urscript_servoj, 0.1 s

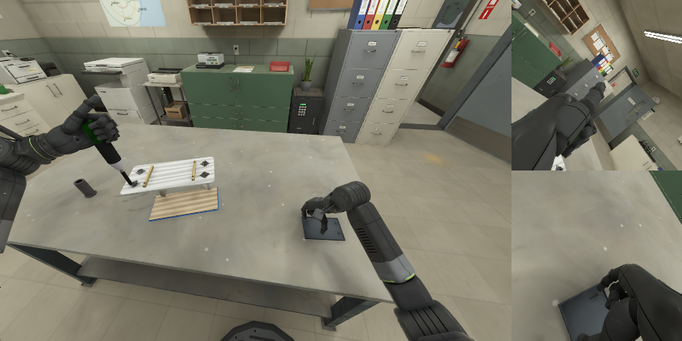R joints 33 21 -25 99 37 -91 -7, 483 -152 807, -15 -13 -98, 77 60 -20, 47, tips 15 4 123, 15 89 124, 6 43 74, -10 40 66, -21 39 59. L joints 18 62 18 83 140 -67 23, 452 423 1182, 4 -100 4, -99 -5 -12, 0, tips 65 -95 80, 21 -39 74, 5 -38 75, -11 -35 74, -29 -44 76. Torso joints 278. Base. Head 7 38. Camera 104 14 1377, 75 10 -65, 13 -99 0
servoj([0.5791, 0.3732, -0.4397, 1.7352, 0.6507, -1.5936, -0.1218]) # right
rq_move(131) # right
set_thumb([0.015, 0.004, 0.123]) # right
set_index([0.015, 0.089, 0.124]) # right
set_middle([0.006, 0.043, 0.074]) # right
set_ring([-0.010, 0.040, 0.066]) # right
set_little([-0.021, 0.039, 0.059]) # right
servoj([0.3220, 1.0853, 0.3166, 1.4451, 2.4448, -1.1653, 0.3970]) # left
rq_move(255) # left
set_thumb([0.065, -0.095, 0.080]) # left
set_index([0.021, -0.039, 0.074]) # left
set_middle([0.005, -0.038, 0.075]) # left
set_ring([-0.011, -0.035, 0.074]) # left
set_little([-0.029, -0.044, 0.076]) # left
set_torso([0.278])
set_base([0.000, 0.000, 0.0000])
set_head([0.1289, 0.6587])

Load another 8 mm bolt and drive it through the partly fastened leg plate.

servoj([0.3152, 1.0846, 0.3199, 1.4470, 2.4407, -1.1670, 0.3921]) # left
rq_move(254) # left
set_thumb([0.064, -0.096, 0.080]) # left
set_index([0.021, -0.040, 0.070]) # left
set_middle([0.005, -0.039, 0.070]) # left
set_ring([-0.011, -0.035, 0.070]) # left
set_little([-0.029, -0.043, 0.074]) # left
set_base([0.000, 0.000, 0.0001])
